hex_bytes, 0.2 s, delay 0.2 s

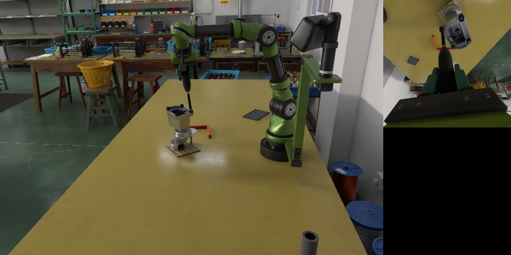R -37 295 1244, 2 84 54, -99 10 -12, 37. Camera 648, -1 39 92, 100 4 0

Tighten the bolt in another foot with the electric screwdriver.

800800800800800800FF8
